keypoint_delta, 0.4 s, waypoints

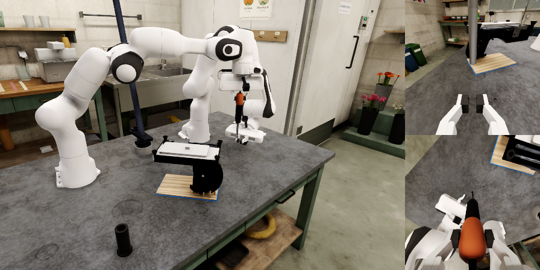R 174 285 1066, 1 100 -3, -100 1 -8, 34. L 200 520 1109, -48 15 -86, -87 1 49, 10. Camera 649, 1 41 91, 100 -2 0

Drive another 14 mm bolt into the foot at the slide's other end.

R497494495466501497534500503 L501500498491505507498503500
